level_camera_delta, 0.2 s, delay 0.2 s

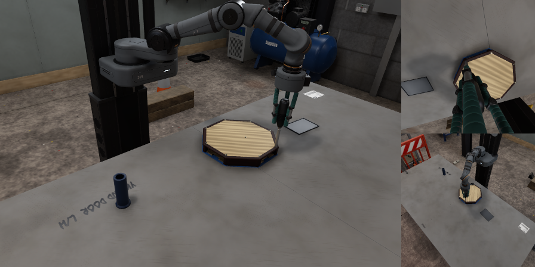R 329 550 1024, -1 100 2, -40 2 -92, 35. Base. Camera 715, 2 52 85, 100 -4 0

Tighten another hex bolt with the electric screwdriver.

R500497500500500500491
